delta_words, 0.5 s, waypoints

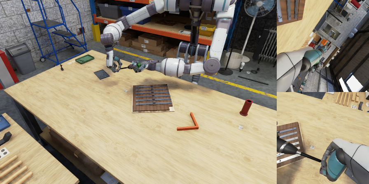R -168 702 1247, 55 79 25, -52 57 -63, 0, tips 24 49 133, 28 65 135, 9 55 84. L -54 545 1114, -52 -83 -21, 39 -45 80, 0, tips 85 -117 98, 31 -58 98, 7 -52 91. Base. Camera 844, -2 60 80, 100 3 0

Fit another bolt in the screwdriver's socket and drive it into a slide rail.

R right 2 near 1t501503499i500499499m500500500 L up 1 tipaway 0t498499500i500500497m500499496 B500500500
